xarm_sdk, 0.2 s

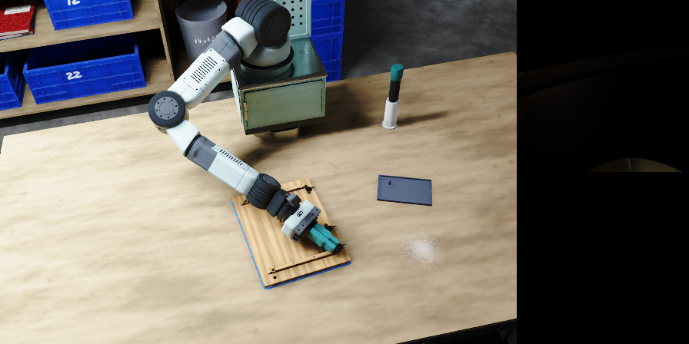R 544 20 46, 73 63 -28, -65 76 1, 6. Camera 1352 -247 1173, -70 9 -71, 18 98 -6
arm.set_servo_cartesian([544.3, 19.8, 45.7, 178.8, 74.0, -140.5])
arm.set_gripper_position(56)

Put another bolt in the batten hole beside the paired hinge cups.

arm.set_servo_cartesian([544.2, 20.3, 45.2, 178.7, 74.0, -140.6])
arm.set_gripper_position(0)
